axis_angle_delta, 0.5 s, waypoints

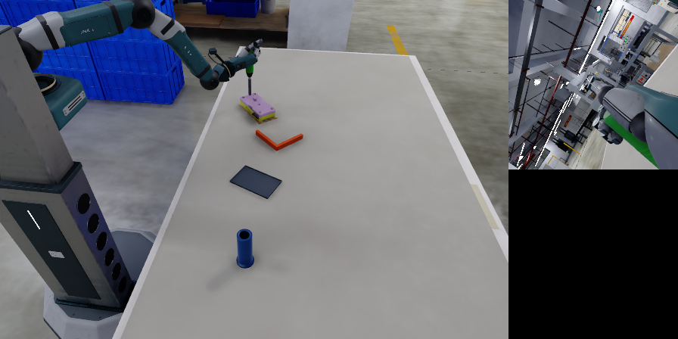R 616 -543 1020, 95 -14 27, -15 -99 2, 0, tips 67 95 79, 22 42 77, 5 42 76. Base. Camera -727 -731 1551, 74 10 -66, 13 -99 0

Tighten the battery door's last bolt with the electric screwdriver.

position: 0.6 0.2 -0.2; rotation: -0.13 0.96 0.23 0.6; thumb: -0.3 0.1 0.0; index: 0.0 0.1 -0.6; middle: 0.1 0.2 -0.6
base: 0.0 0.0 0.0
